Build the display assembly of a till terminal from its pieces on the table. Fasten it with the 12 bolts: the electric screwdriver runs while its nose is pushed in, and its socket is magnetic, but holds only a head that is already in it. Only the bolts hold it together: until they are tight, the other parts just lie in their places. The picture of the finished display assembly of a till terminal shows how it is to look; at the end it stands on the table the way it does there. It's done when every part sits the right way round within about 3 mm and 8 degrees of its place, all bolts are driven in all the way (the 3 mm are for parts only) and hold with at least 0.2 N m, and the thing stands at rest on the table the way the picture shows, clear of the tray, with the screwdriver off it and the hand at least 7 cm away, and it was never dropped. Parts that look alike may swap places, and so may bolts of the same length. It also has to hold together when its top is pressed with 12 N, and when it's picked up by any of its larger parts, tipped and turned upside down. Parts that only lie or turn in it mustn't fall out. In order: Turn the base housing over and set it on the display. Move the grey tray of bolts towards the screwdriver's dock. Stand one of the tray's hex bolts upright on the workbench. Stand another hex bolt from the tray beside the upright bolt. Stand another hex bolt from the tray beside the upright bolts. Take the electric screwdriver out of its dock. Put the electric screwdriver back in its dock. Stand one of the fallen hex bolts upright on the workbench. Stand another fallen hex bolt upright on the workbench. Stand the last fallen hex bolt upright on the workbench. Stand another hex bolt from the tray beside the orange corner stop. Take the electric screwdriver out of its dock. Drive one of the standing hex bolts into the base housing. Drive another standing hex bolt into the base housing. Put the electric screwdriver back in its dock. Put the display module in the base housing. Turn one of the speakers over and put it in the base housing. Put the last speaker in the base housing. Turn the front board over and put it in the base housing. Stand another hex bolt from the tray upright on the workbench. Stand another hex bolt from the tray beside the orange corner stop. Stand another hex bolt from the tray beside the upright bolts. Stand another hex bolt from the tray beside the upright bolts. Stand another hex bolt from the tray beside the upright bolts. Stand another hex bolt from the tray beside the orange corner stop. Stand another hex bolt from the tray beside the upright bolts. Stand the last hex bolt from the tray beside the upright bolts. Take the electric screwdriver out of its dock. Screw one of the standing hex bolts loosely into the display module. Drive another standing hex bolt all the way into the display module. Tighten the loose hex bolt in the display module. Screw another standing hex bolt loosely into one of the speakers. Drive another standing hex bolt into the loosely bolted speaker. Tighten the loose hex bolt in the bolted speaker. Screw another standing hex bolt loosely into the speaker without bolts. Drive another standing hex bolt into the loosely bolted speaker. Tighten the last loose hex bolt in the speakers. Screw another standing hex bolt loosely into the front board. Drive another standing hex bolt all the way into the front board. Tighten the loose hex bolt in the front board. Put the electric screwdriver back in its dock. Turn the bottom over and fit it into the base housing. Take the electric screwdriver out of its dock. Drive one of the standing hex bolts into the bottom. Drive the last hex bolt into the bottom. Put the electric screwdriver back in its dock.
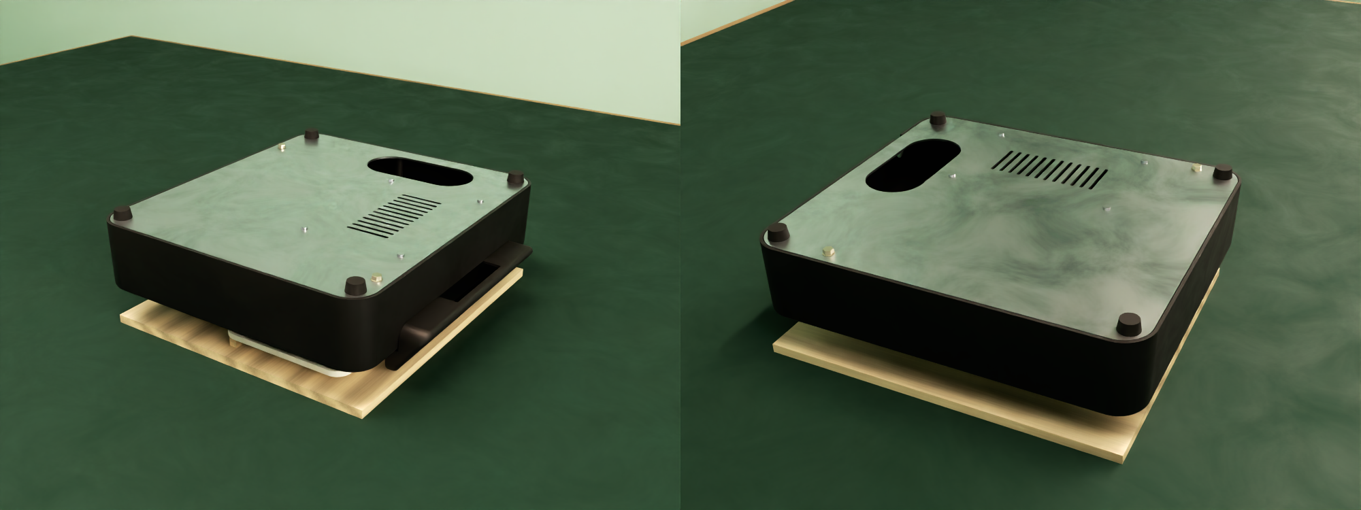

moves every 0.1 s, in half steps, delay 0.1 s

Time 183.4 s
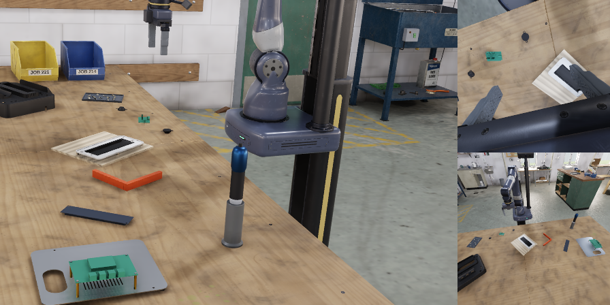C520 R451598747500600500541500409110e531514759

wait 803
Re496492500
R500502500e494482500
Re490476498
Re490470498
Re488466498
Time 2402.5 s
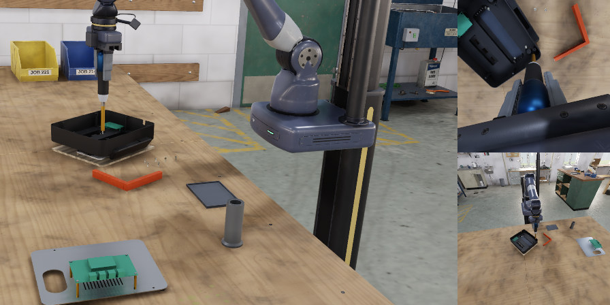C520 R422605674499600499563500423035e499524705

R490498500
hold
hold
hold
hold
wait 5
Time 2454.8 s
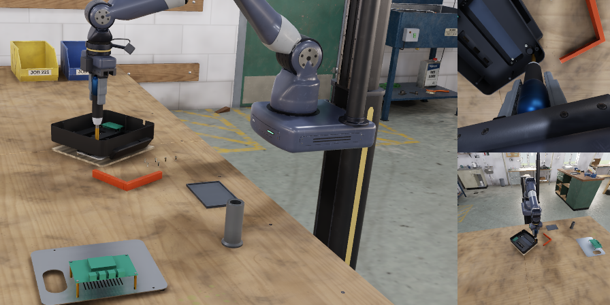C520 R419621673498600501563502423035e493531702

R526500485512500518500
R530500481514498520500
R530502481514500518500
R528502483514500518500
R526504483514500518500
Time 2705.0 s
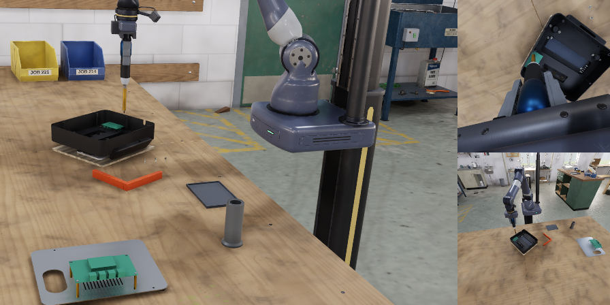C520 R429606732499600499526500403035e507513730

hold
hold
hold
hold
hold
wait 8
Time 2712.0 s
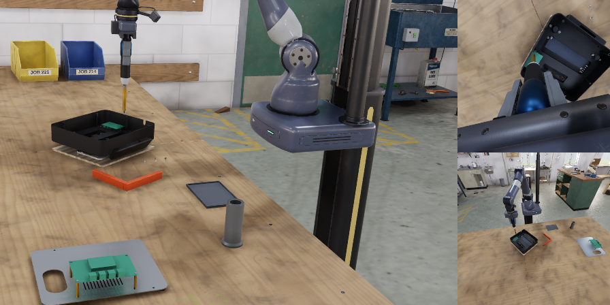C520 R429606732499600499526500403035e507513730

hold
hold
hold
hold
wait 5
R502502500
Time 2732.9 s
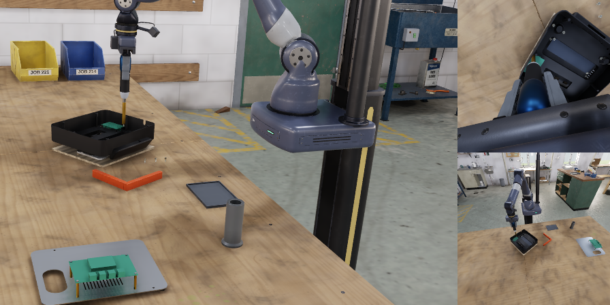C520 R428618732499600499526500403035e502517730

R502502502
hold
hold
R502500500
hold
hold
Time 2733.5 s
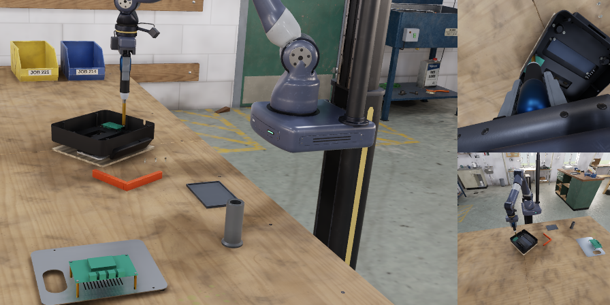C520 R429618732499600499526499403035e502517731

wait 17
R500496500
R500492500
R502490498
R504494498
hold
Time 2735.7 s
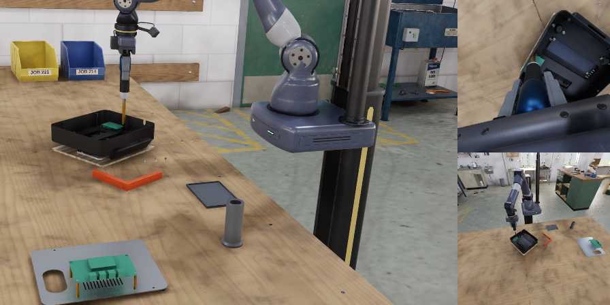C520 R428618732499600499526500403035e502517730

R500500502
R500502502
R502502502
R502500500
hold
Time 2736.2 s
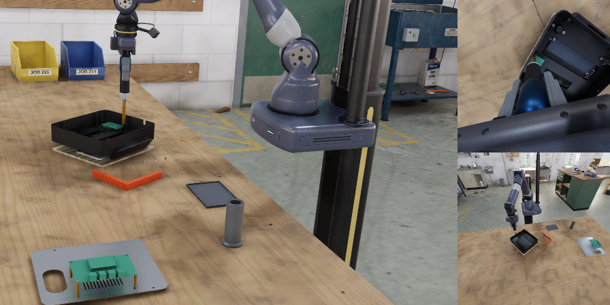C520 R428618732499600499526500403035e502517730

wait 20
R502498500
R502494500
R500490500
hold
R502496502
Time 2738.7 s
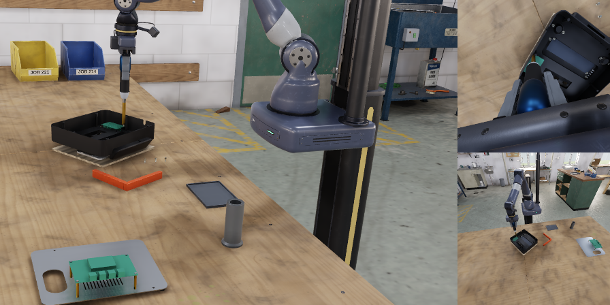C520 R428618732499600499526500403035e502517730

R502500502
R502500500
R502502500
R502502500
hold
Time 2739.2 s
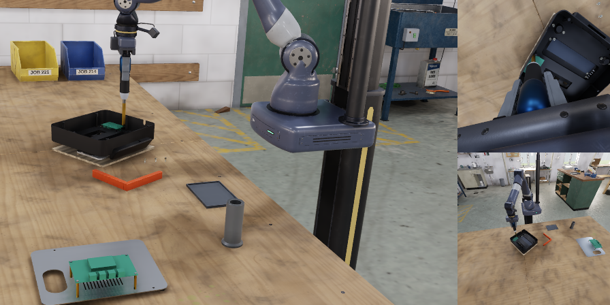C520 R428618732499600499526500403035e502517730

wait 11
R500500500
R502504500
R502508500
R502508502
hold
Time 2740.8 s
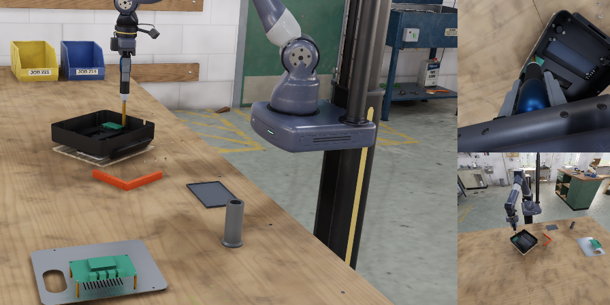C520 R429619732499600499526500403035e502517730

hold
R502506500
hold
hold
hold
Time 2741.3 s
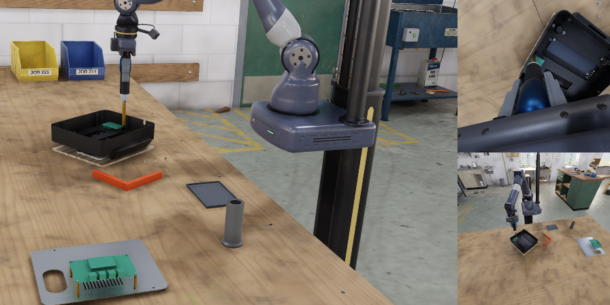C520 R429619732499600499526500403035e502517730

R500506500
hold
R502506502
hold
hold
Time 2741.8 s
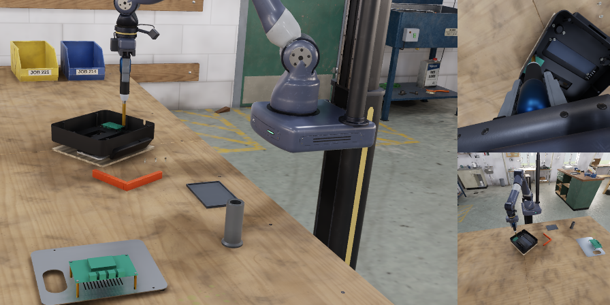C520 R429619732499600499526499403035e502517730

hold
hold
hold
hold
hold
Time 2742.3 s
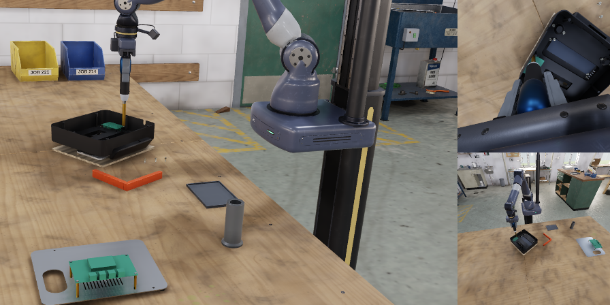C520 R429619732499600499526499403035e502517730

hold
hold
hold
hold
hold
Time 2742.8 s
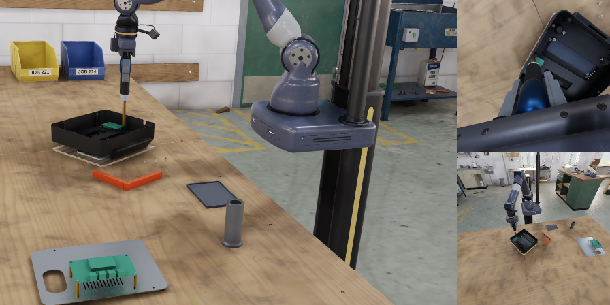C520 R429619732499600499526499403035e502517730

hold
hold
hold
hold
hold
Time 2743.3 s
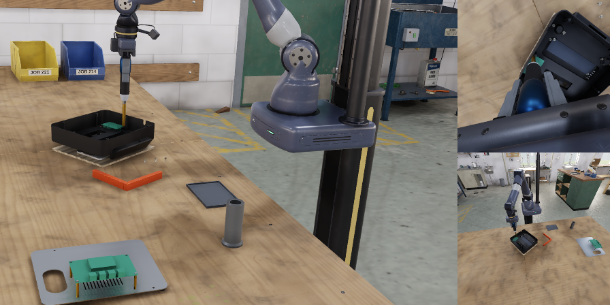C520 R429619732499600499526499403035e502517730

hold
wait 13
R500504500502500500500
R500504498504500498500
R496502494506500496500
R490500488510500492500
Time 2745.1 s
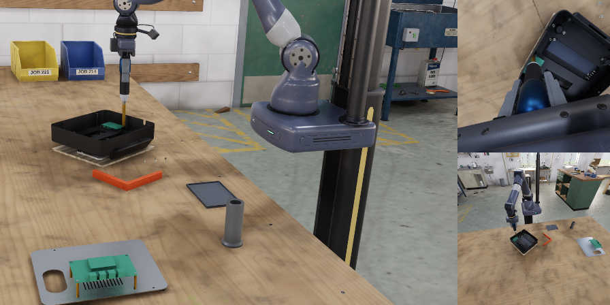C520 R428619731499600500526500403035e501518730

R486502482516500488500
R485504476520500486500
R483506474522500485500
R483508474522500485500
R483510476520500484500
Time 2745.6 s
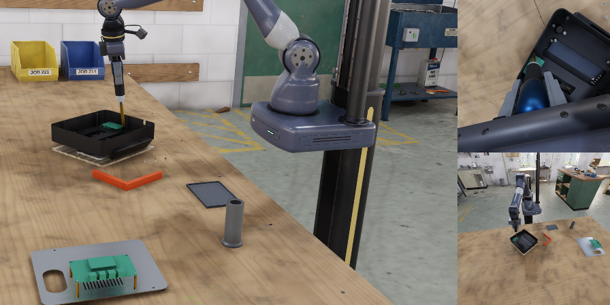C520 R424620726511598515526512404035e493525723

R485510478518500486500
R484508482516500488500
R488506486512500490500
R492502490508500494500
R498496496
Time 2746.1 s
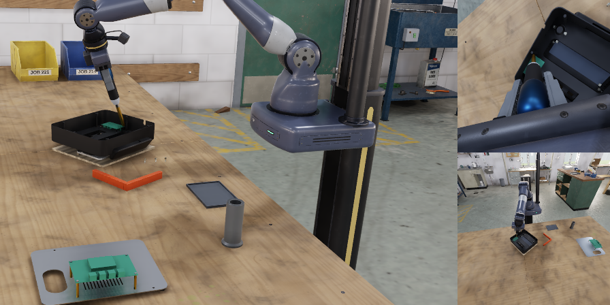C520 R419622720524592532528525407035e483539715

R502488500
R502478502
R506472506494500504500
R514466516486498512500
R521462527480500516500
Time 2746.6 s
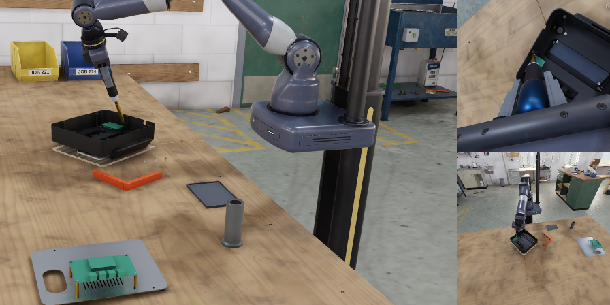C520 R419619720524592531528524407035e484537716

R525462531478500517500
R523468529478500517500
R523470525480500516500
R523472527480500516500
R525470529478500517500
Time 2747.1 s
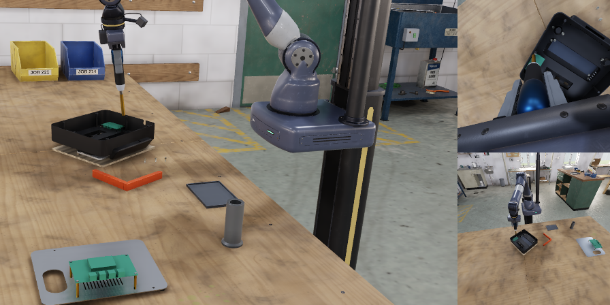C520 R425611726509599514526511404035e498520725

R519476524482500514500
R510486512
hold
hold
hold
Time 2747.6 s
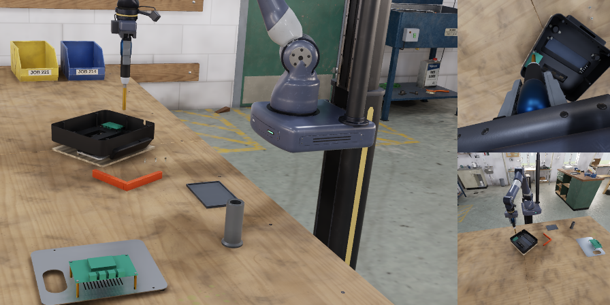C520 R429606732499600500526500403035e507513730

hold
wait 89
R504496498
R510496492500502502500
R518494480
R533492463500504500500
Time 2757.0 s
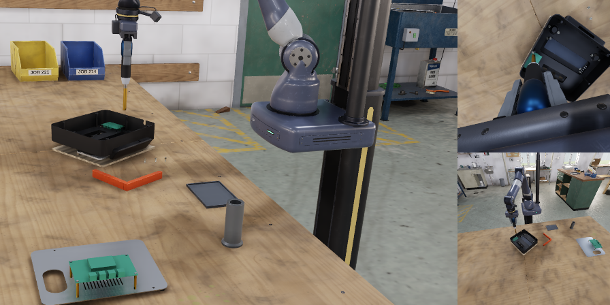C520 R430606730498600500525501403035e508513730

R547494447500506498500
R560496437500508500500
R566498432498510500500
R568496428498510500500
R566494426500508500500
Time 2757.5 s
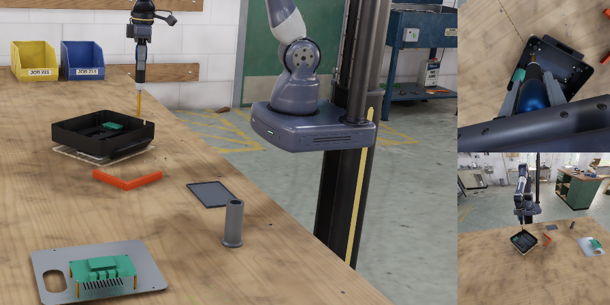C520 R444606714498600500518500402035e517507724

R564494426500508500500
R562498429498510498500
R556508437498508498500
R545524447500506500500
R533542463500504500500
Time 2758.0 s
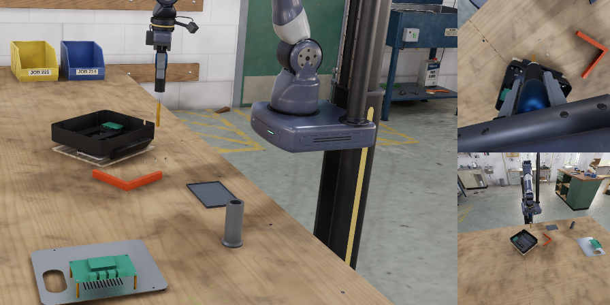C520 R460607695498600500510500401035e528503719

R521556476
R508562492
R502556502500502500500
R502538504
R502520502
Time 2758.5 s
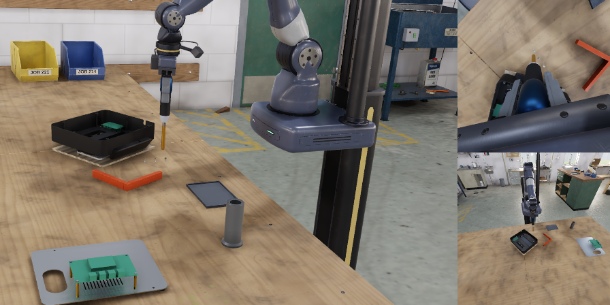C520 R464623690499600500508500400035e523506714

hold
R500500502
hold
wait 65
R504500500
R510504498
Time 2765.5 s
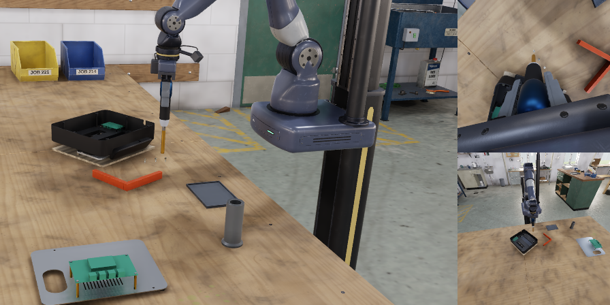C520 R464625690498600500508500400035e521507713

R512506498
R510506498
R508504498
R504502500500502500500
R502502500
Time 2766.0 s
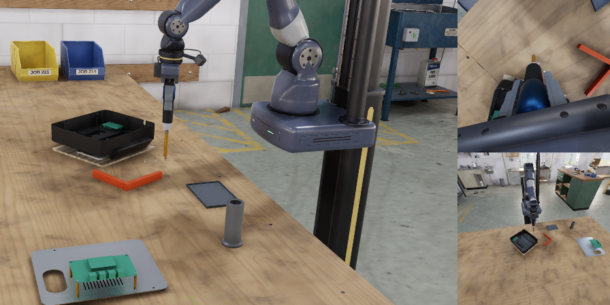C520 R466627690498600500508500400035e521507713

hold
R502500500
hold
R502498502
hold
hold
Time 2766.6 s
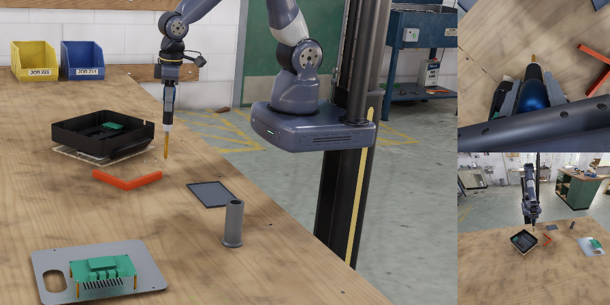C520 R466628690498600500507501400035e520507712

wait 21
R500500502e504506502
hold
hold
hold
hold
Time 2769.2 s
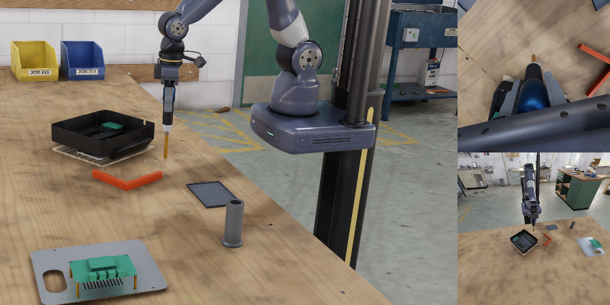C520 R466628690498600500507500400035e521508713

hold
R502498500
hold
hold
hold
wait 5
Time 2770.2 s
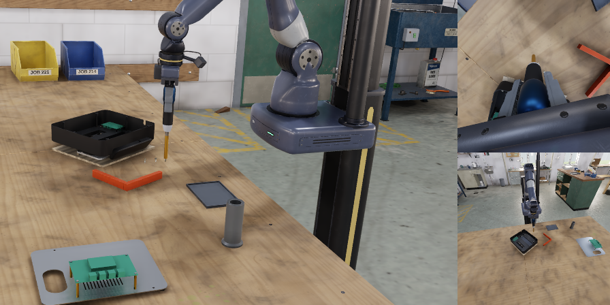C520 R466628689498600500507500400035e521508712

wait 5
R502498502
hold
R502500502
hold
R500496502
R500492500
R500478500
R500452500
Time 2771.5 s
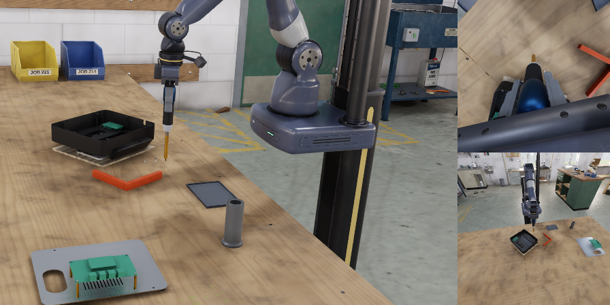C520 R466628690499600500507500400035e521508713

R498432500
R500428502
R502442504
R500470502
hold
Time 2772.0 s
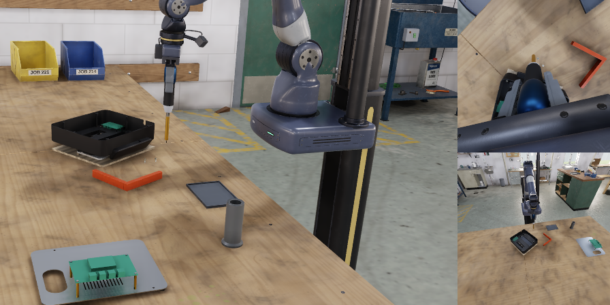C520 R466613690498600500507500400035e530504716

hold
hold
hold
hold
hold
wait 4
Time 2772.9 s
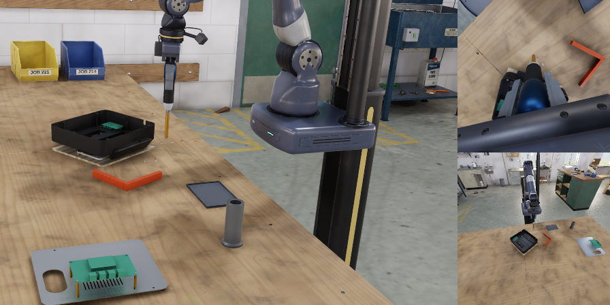C520 R466612690498600500507500400035e530504716

hold
hold
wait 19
R502494502
R500484504
R494476508
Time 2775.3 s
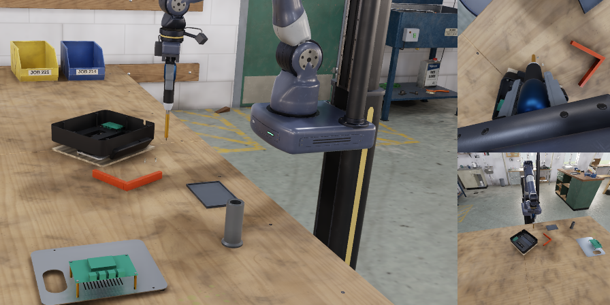C520 R466612690498600500507500400035e530504717

R480472518
R465472531
R449480545
R437490554
R429498560500500500500
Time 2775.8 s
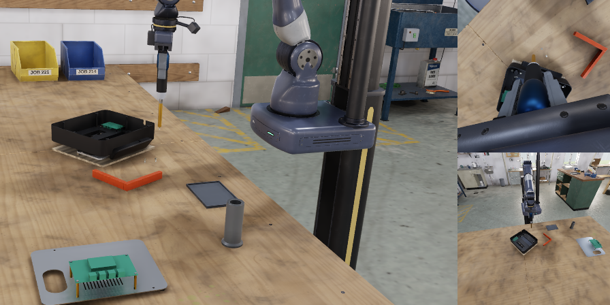C520 R459606696499600500507500400035e528504719

R424500564
R420498564
R420494564500500500500
R425494560
R427496560
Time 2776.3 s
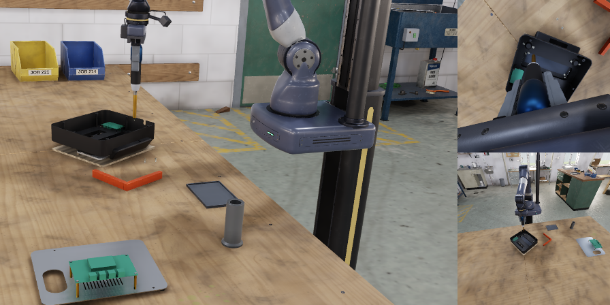C520 R437605713500600500507500400035e513510723

R429496558
R431496556
R437498550
R447498543
R461498531
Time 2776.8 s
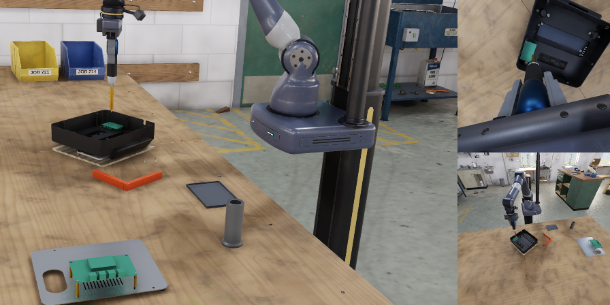C520 R418605729500600500507500400035e498521729

R480498518
hold
R500496502
hold
hold
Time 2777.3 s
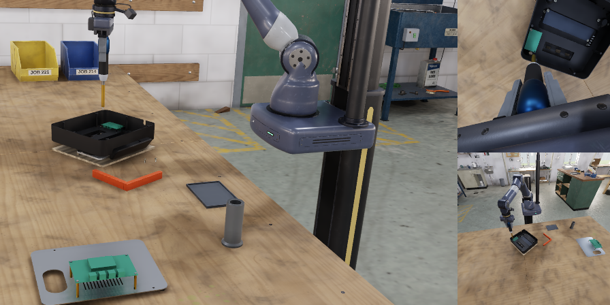C520 R412605733499600500507500400035e494525731

hold
hold
hold
hold
hold
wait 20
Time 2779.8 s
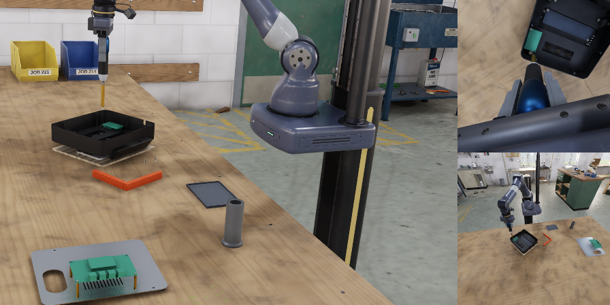C520 R412605733499600500507500400035e494525731

hold
hold
hold
hold
hold
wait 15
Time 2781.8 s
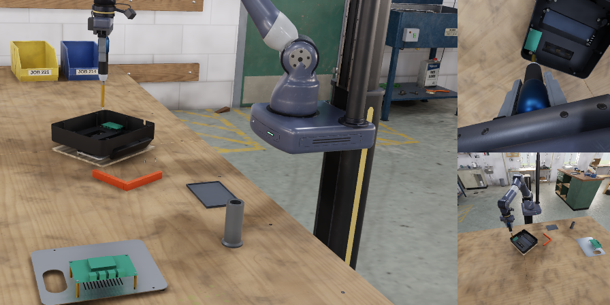C520 R412605733499600500507500400035e494525731

hold
hold
hold
hold
hold
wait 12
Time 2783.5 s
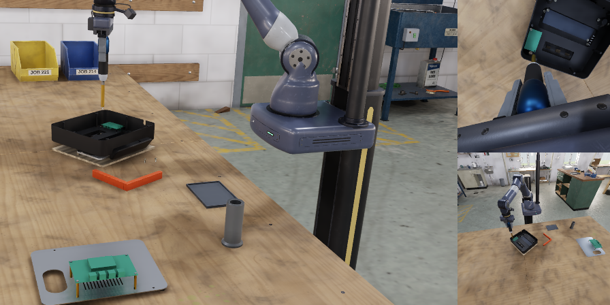C520 R412605733499600500507500400035e494525731

hold
hold
hold
hold
hold
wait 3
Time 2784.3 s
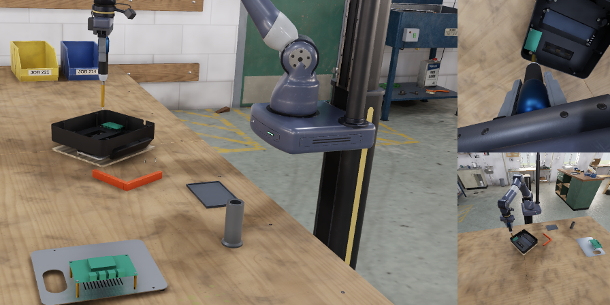C520 R412605733499600500507500400035e494525731

hold
hold
hold
hold
hold
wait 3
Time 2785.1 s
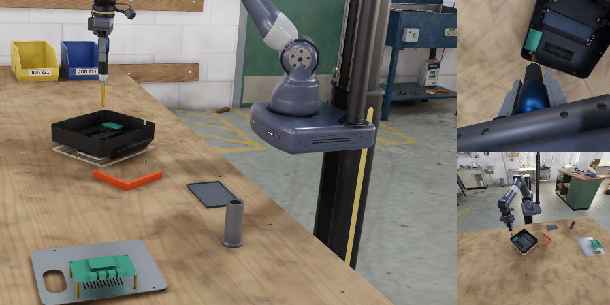C520 R412605733499600500507500400035e494525731

hold
hold
hold
hold
hold
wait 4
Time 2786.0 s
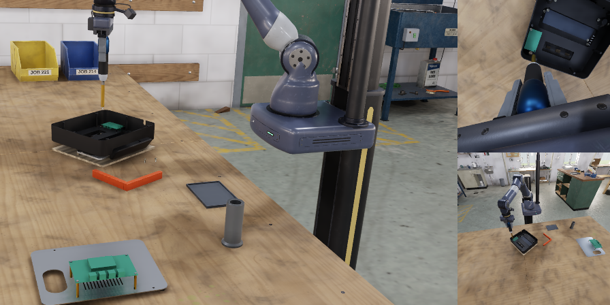C520 R412605733499600500507500400035e494525731

hold
hold
hold
hold
hold
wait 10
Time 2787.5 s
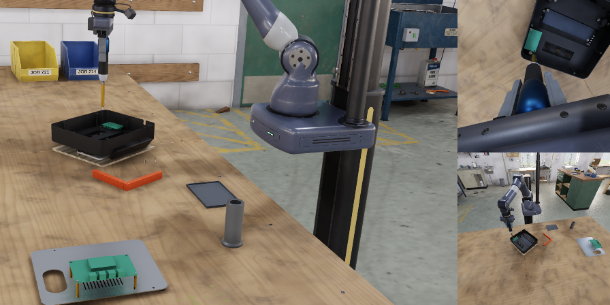C520 R412605733499600500507500400035e494525731

hold
hold
hold
hold
hold
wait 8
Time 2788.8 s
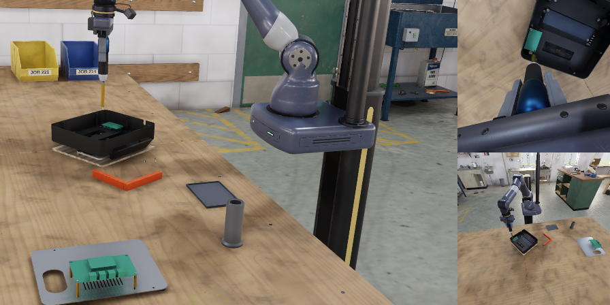C520 R412605733499600500507500400035e494525731

hold
hold
hold
hold
hold
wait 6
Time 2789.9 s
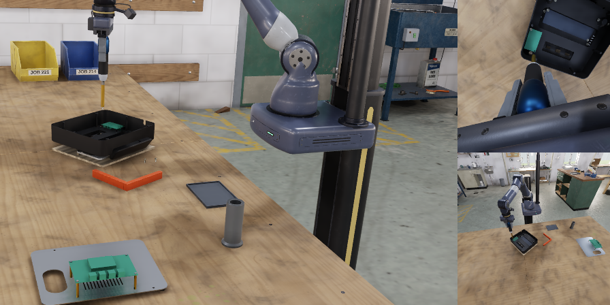C520 R412605733499600500507500400035e494525731

hold
hold
hold
hold
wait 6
R504506498
